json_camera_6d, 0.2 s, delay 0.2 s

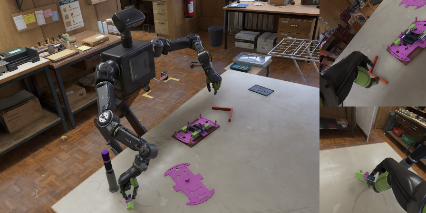R -132 394 1211, 10 97 21, -99 10 2, 7, tips 15 30 124, 16 59 126, 7 45 63, -10 43 55, -22 42 50. L 330 -95 1737, 10 85 52, -51 -41 76, 22, tips 15 -21 124, 15 -73 126, 6 -44 74, -10 -40 66, -21 -39 60. Base. Camera 1759, -9 -85 -52
{"right": {"position": [-0.132, 0.394, 1.211], "rotation": [0.005, 0.206, -0.979, -0.995, 0.101, 0.016], "gripper": 0.007, "thumb": [0.015, 0.030, 0.124], "index": [0.016, 0.059, 0.126], "middle": [0.007, 0.045, 0.063], "ring": [-0.010, 0.043, 0.055], "little": [-0.022, 0.042, 0.050]}, "left": {"position": [0.330, -0.095, 1.737], "rotation": [-0.855, 0.338, -0.393, -0.509, -0.406, 0.759], "gripper": 0.022, "thumb": [0.015, -0.021, 0.124], "index": [0.015, -0.073, 0.126], "middle": [0.006, -0.044, 0.074], "ring": [-0.010, -0.040, 0.066], "little": [-0.021, -0.039, 0.060]}, "base": [0.000, 0.000, 0.000]}

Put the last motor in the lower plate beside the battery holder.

{"right": {"position": [-0.128, 0.354, 1.199], "rotation": [0.124, 0.227, -0.966, -0.973, 0.221, -0.072], "gripper": 0.000, "thumb": [0.016, 0.043, 0.120], "index": [0.018, 0.046, 0.121], "middle": [0.007, 0.045, 0.063], "ring": [-0.010, 0.044, 0.055], "little": [-0.021, 0.042, 0.050]}, "left": {"position": [0.330, -0.095, 1.737], "rotation": [-0.855, 0.337, -0.394, -0.509, -0.405, 0.759], "gripper": 0.022, "thumb": [0.015, -0.021, 0.124], "index": [0.015, -0.073, 0.126], "middle": [0.006, -0.044, 0.074], "ring": [-0.010, -0.040, 0.066], "little": [-0.021, -0.039, 0.060]}, "base": [0.000, 0.000, 0.000]}
